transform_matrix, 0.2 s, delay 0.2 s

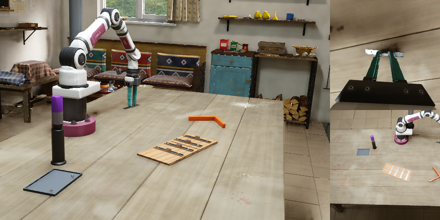R 68 467 779, 0 0 -100, 29 96 0, 27. Camera 752 -1339 1242, -26 93 -25, 96 28 4
matrix: -0.957 0.290 -0.004 0.068 0.290 0.957 0.003 0.467 0.005 0.002 -1.000 0.779; gripper: 0.027

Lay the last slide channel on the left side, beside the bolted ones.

matrix: -0.957 0.290 -0.004 0.067 0.290 0.957 0.003 0.466 0.005 0.001 -1.000 0.776
